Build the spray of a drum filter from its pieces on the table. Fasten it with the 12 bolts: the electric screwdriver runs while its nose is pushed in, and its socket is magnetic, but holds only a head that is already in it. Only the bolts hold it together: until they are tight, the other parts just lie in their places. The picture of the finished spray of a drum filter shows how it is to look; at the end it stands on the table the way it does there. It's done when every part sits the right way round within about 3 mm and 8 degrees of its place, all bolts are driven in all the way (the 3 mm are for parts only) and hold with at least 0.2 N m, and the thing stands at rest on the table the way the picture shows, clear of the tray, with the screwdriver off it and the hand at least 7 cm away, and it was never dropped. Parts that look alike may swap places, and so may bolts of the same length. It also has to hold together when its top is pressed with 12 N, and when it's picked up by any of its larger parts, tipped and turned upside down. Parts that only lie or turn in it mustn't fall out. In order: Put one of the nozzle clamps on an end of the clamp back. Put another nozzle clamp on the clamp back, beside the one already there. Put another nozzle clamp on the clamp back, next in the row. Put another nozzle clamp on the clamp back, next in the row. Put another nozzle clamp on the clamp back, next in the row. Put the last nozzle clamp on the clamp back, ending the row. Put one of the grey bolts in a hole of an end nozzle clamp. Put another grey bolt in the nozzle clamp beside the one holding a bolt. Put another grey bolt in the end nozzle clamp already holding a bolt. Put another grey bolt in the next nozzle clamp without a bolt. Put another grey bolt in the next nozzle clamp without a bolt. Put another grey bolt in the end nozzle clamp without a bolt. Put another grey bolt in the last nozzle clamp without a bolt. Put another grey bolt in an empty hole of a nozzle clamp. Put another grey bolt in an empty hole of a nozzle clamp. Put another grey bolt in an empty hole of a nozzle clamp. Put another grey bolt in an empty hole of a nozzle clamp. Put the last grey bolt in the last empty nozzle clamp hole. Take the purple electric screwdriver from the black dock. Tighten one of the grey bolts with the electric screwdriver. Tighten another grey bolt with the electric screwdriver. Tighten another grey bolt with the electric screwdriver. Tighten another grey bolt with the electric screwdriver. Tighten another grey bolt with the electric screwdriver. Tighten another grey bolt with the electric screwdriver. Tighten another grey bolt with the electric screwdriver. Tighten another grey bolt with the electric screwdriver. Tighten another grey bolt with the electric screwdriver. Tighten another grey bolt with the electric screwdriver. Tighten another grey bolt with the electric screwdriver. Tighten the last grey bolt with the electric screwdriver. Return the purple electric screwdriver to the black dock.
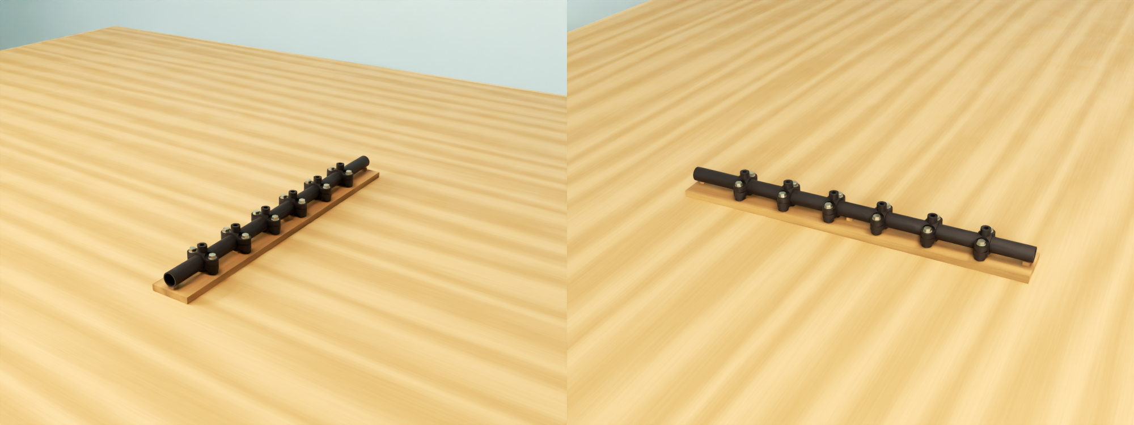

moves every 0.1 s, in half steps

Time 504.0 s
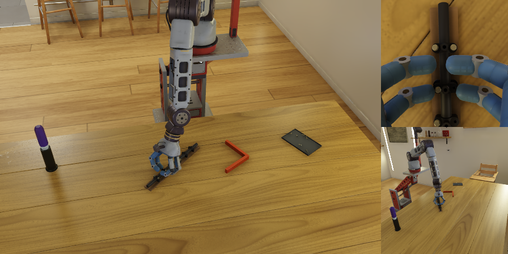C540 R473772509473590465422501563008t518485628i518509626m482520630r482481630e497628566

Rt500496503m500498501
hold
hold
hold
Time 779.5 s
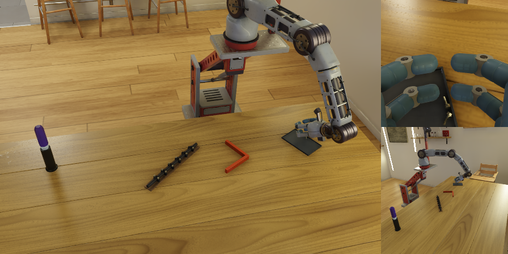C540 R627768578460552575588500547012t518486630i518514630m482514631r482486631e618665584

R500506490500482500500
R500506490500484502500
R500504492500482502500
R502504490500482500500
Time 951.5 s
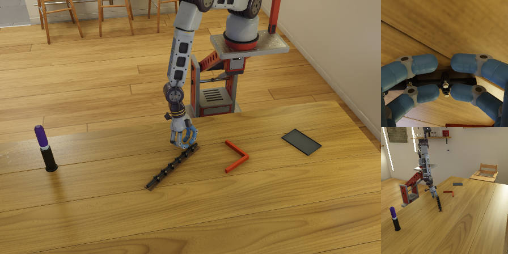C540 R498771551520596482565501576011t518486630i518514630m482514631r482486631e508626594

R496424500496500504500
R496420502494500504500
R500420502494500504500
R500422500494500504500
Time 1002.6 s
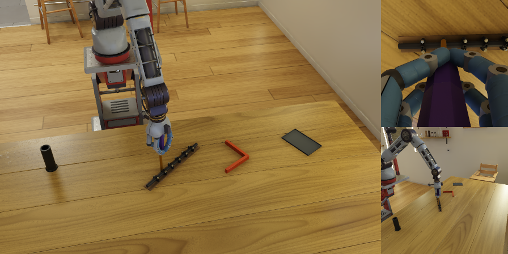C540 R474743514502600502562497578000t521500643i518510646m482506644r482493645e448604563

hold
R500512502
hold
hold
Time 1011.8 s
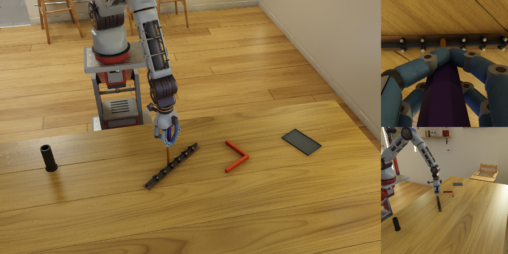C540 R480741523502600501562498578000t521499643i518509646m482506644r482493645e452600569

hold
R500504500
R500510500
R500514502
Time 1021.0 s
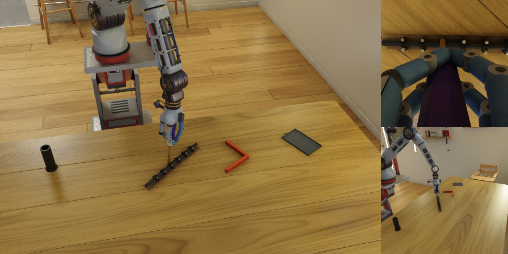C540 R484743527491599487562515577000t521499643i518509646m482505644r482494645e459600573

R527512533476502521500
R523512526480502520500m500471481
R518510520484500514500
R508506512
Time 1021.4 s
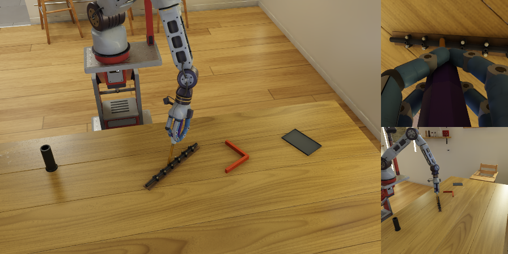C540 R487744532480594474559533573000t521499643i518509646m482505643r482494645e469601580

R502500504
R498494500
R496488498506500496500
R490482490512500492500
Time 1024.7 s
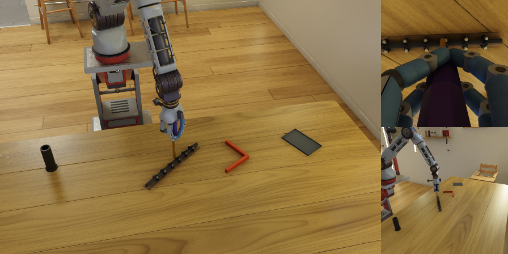C540 R486739530504600503564495577000t521499643i518509646m482505643r482494645e455598573

R508498506i501463475
R504500504i501463475
R502502500i501463475
R500502500i501463475
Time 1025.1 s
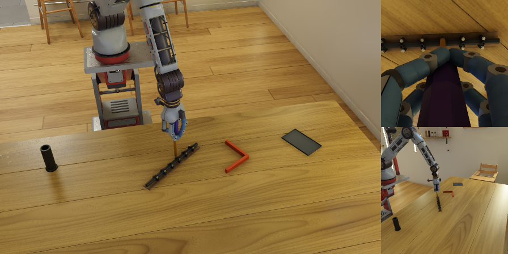C540 R487740531504600503564495577000t521499643i518509646m482505643r482494645e456598573

R500500500i501463475
R500500502i501463475
R500502502i501463475
R498502500i501463475
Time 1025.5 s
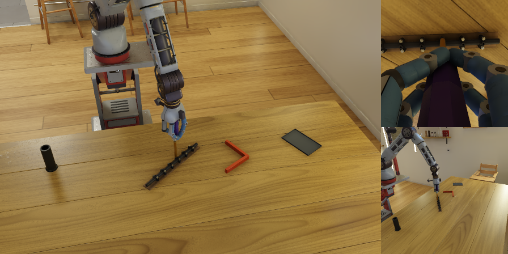C540 R487740531504600503564495577000t521499643i518509646m482505643r482494645e456598573

R500498500i501463475m501472482r501534477
R500498500i501463475m501472482r501534477
Ri501463475
Rt496519487i501463475r501534476
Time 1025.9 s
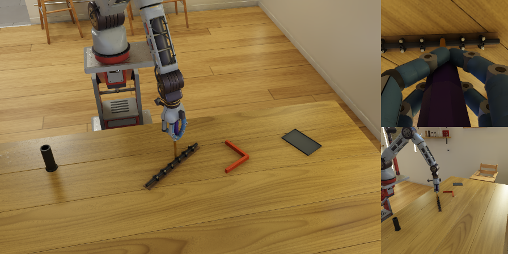C540 R487740531504600503564495577000t521499643i518509646m482505644r482494645e456598573

Ri501463475r501534476
Ri501463475r501534476
Ri501463475r501534476
Ri501463475r501534476
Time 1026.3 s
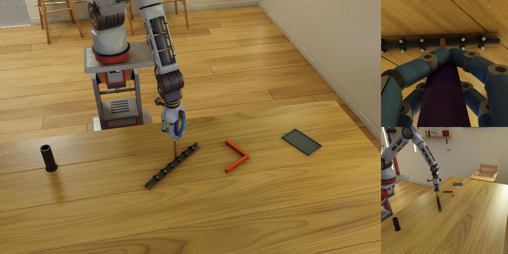C540 R487740531504600503564495577000t521499643i518509646m482505644r482494645e456598573

Ri501463475r501534476
Ri501463475r501534476
Ri501463475r501534476
Ri501463475r501534476
Ri501463475m501473482r501534476
Ri501463475m501473482r501534476
R500500500i501463475m501473482r501534476
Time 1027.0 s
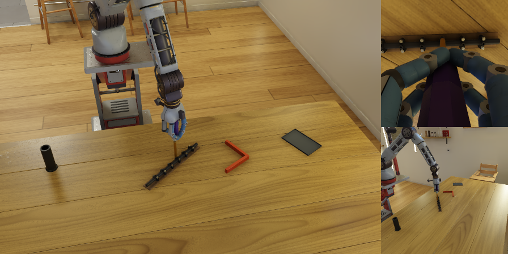C540 R487740531504600503564495577000t521499643i518509646m482505644r482494645e456598573

R500504500i501463475m501473482r501534476
R500508500i501463475m501473482r501534476
R500510500i501463475m501473482r501534476
Ri501463475m501473482r501534476
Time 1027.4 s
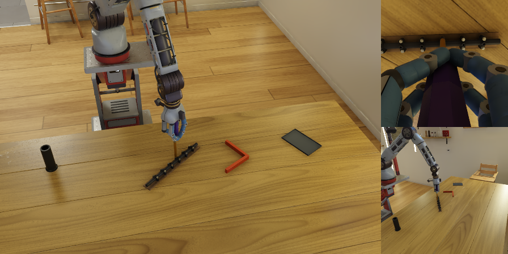C540 R487741531504600503564496577000t521499643i518509646m482505644r482494645e456599572

R500508502i501463475m501473482r501534476
R500508502i501463475m501473482r501534476
R500508502i501463475m501473482r501534476
R500508500i501463475m501473482r501534476
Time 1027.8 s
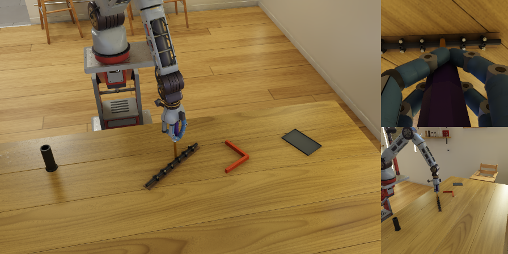C540 R487741531504600502564496577000t521499643i518509646m482505644r482494645e456599572

R500510500i501463475m501473482r501534476
Ri501463475m501473482r501534476
R500508502i501463475m501473482r501534476
R500508502i501463475m501473482r501534476
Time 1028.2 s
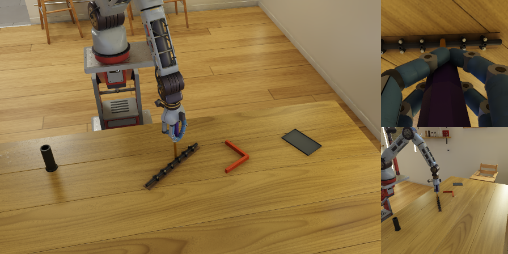C540 R487742531504600503564496577000t521499643i518509646m482505644r482494645e457600572

R500510502i501463475m501473482r501534476
Ri501463475m501473482r501534476
Ri501463475m501473482r501534476
R498510502i501463475m501473482r501534476
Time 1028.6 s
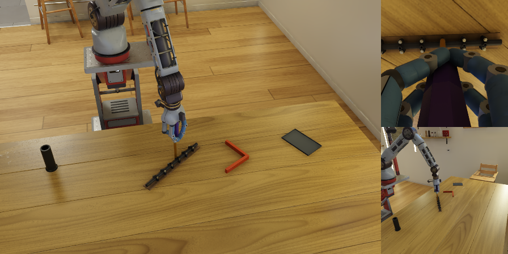C540 R487742531504600503564496577000t521499643i518509646m482505644r482494645e457600572

Ri501463475m501473482r501534476
R500510502i501463475m501473482r501534476
R500510502i501463475m501473482r501534476
Ri501463475m501473482r501534476
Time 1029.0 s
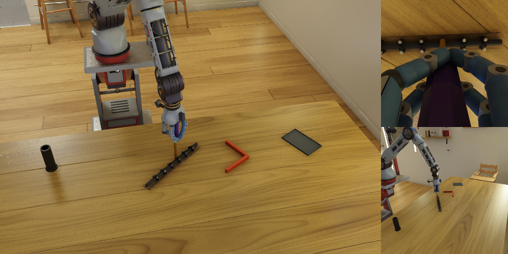C540 R487742531504600502564496577000t521499643i518509646m482505644r482494645e457600572

Ri501463475m501473482r501534476
R500510502i501463475m501473482r501534476
Ri501463475m501473482r501534476
R500512502i501463475m501473482r501534476
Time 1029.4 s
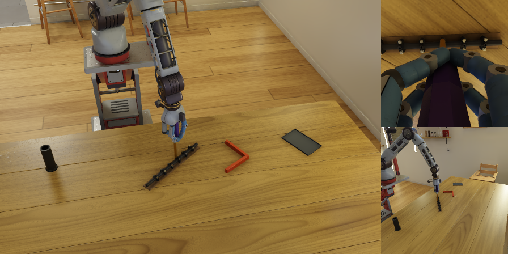C540 R487743531504600502564496577000t521499643i518509646m482505644r482494645e457600572

Ri501463475m501473482r501534476
Ri501463475m501473482r501534476
R498510502i501463475m501473482r501534476
Ri501463475m501473482r501534476
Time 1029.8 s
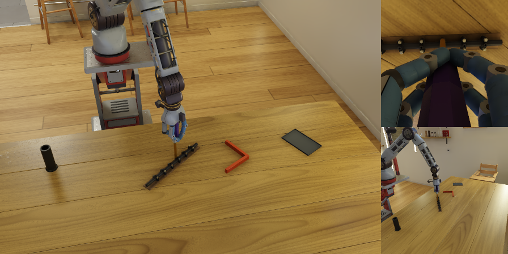C540 R487743531504600502563496577000t521499643i518509646m482505643r482494645e457600572

Ri501463475m501473482r501534476
R500510502i501463475m501473482r501534476
Ri501463475m501473482r501534476
R500512502i501463475m501473482r501534476
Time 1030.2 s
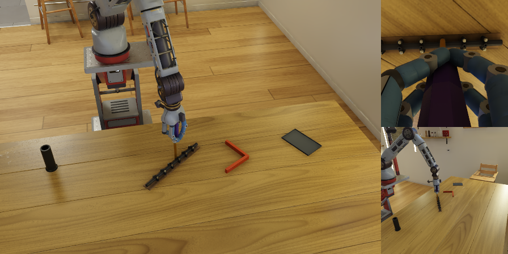C540 R487743531504600502564496577000t521499643i518509646m482505643r482494645e457600572

Ri501463475m501473482r501534476
Ri501463475m501473482r501534476
Ri501463475m501473482r501534476
Rt497519488m500471480
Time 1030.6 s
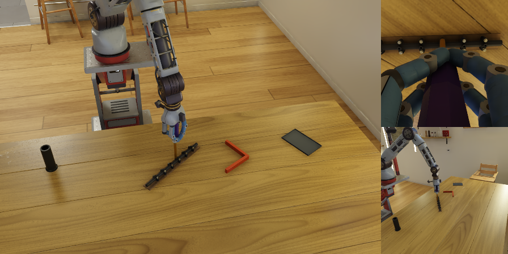C540 R487743531504600503563496577000t521499643i518509646m482505644r482495645e457600572

Ri500464476r500533477
hold
hold
hold
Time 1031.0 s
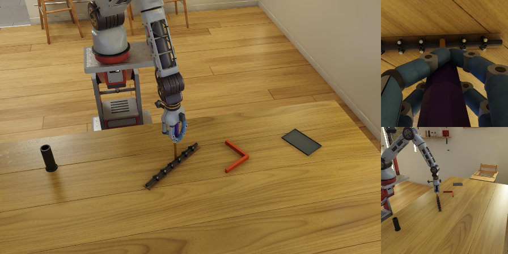C540 R487743531504600503564495577000t521500643i518509646m482505643r482494645e457600571

hold
hold
hold
R500508502498500500500
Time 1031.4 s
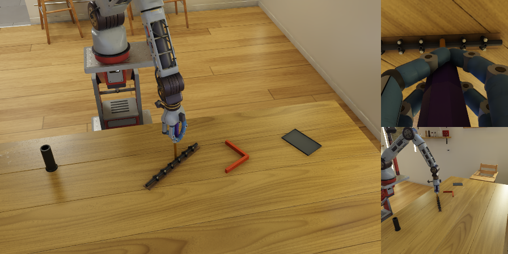C540 R487743531504600503564495577000t521500643i518509646m482505643r482494645e457600571

R504502506496500504500
R510496512490500508500
R516498522482500516500
R521502530476500519500
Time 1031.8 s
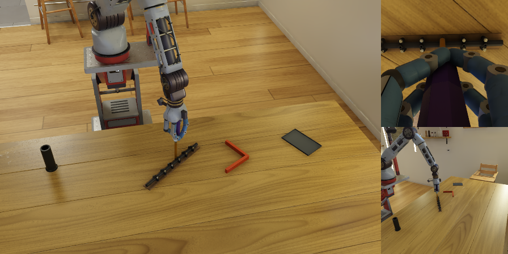C540 R488742533499600496564504577000t521500643i518509646m482505643r482494645e460599575

R525506535474500521500
R525506533474500521500t497518488
R523508528478500520500
R518508520482500516500r500534476
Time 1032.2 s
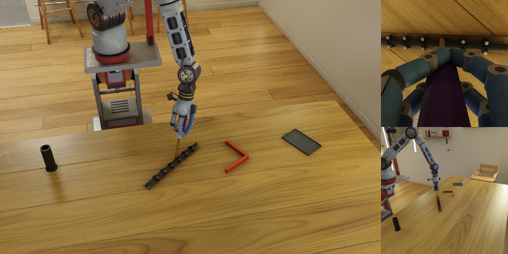C540 R493743539485597479562526575000t521500643i518509646m482504643r482494645e470599583

R510504512490500510500
R504498506
R498490500
R496484496504500496500
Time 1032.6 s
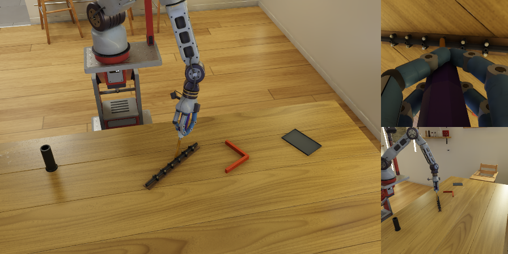C540 R494743540481595475560532573000t521500643i518509646m482504643r482494645e473600586

R490480490508500492500
R486480486514500488500
R490484488518500486500
R494490492520500484500
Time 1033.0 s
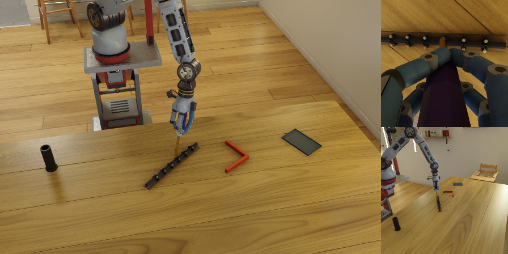C540 R492740538488598483562521575000t521500643i518509646m482504643r482494645e467597583

R496494496520500484500
R494494496520500482500
R496494496520500482500
R494496496518500482500
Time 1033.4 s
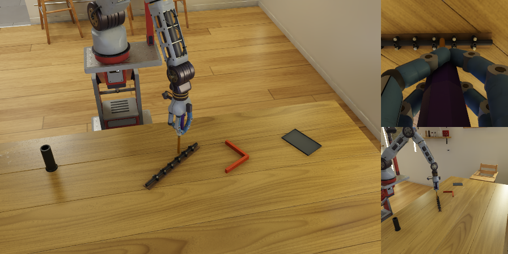C540 R492739538499600496564503577000t521500643i518509646m482504643r482494645e461596579

R498498498512500488500
hold
hold
hold
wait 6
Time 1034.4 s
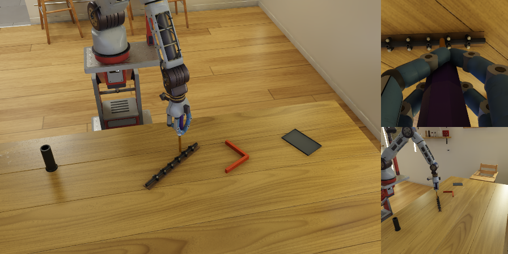C540 R492739538504600502564496577000t521500643i518509646m482504643r482494645e459596577

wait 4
R502500502
R504500506
R506500510
R508500510
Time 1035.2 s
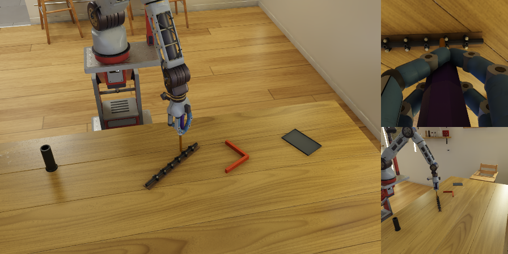C540 R492739539504600502564496577000t521500643i518509646m482504643r482494645e459596577

R508500510
R508502510
R506502508
R504504504
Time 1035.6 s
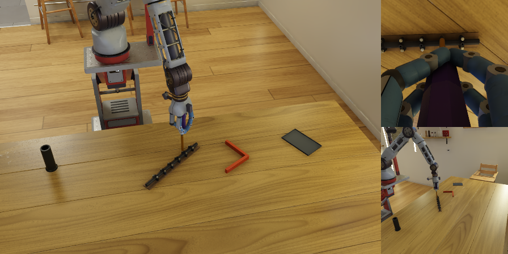C540 R494740541504600502564496577000t521500643i518509646m482504643r482494645e461596578

R500502500
R500502500
hold
R500498500
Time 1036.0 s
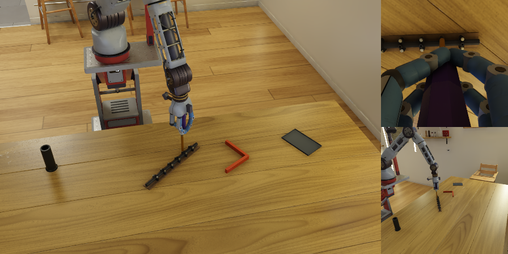C540 R494740541504600502564496577000t521500643i518509646m482504643r482494645e461597578

hold
hold
hold
hold
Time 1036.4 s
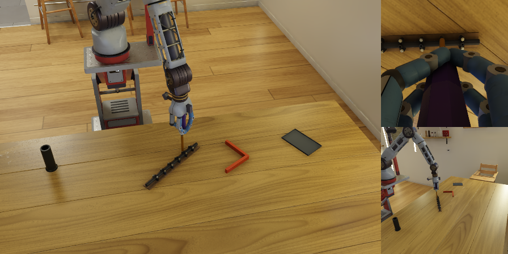C540 R494740541504600502564496577000t521500643i518509646m482504643r482494645e461597578

hold
hold
hold
hold
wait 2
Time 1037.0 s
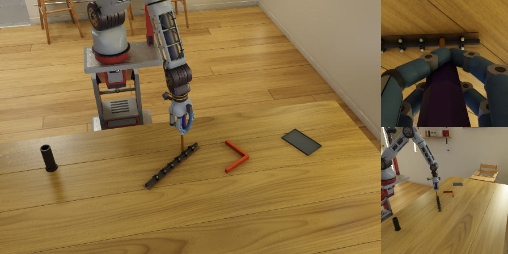C540 R494740541504600502564496577000t521500643i518509646m482504643r482494645e461597578

hold
hold
hold
R500500500
R500506500
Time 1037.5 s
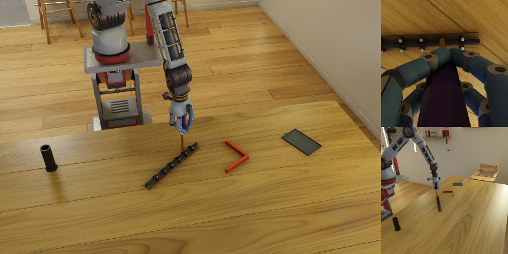C540 R494740541504600502564496577000t521500643i518509646m482504643r482494645e461597578

R500512500
R500514500
hold
hold
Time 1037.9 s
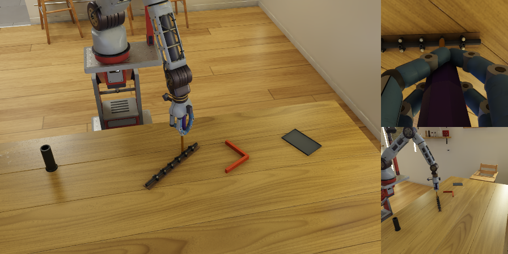C540 R494741540504600501564496577000t521500643i518509646m482504643r482494645e461597577

R500508502
Ri500464475
R504510500m500472481
hold
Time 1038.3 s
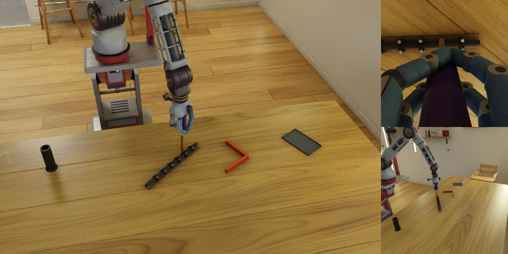C540 R494741541504600502564496577000t521500642i518509646m482504643r482494645e462598577

R500510500
hold
hold
R498510500
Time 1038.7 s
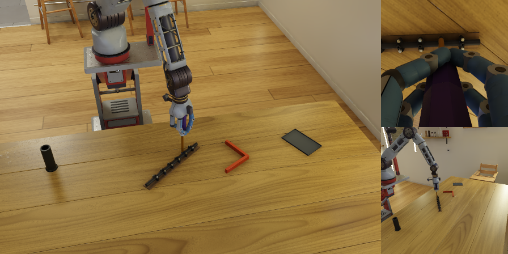C540 R494742540505600502564496577000t521500642i518509646m482504643r482494645e461598577

R498508500
R500510500
R500510502
hold
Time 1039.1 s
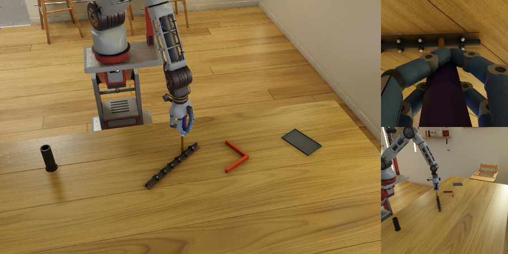C540 R494742540505600502564496577000t521500642i518509646m482504643r482494645e462598577

R498510502
R498512500
hold
hold
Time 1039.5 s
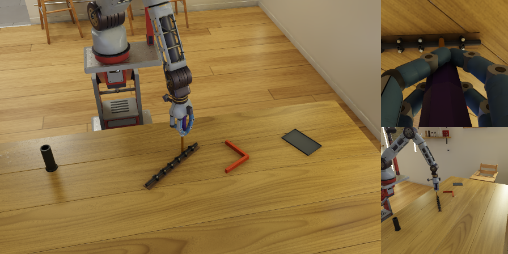C540 R494742540505600502564496577000t521500642i518509646m482504643r482494645e462598577

hold
hold
R500512502
hold
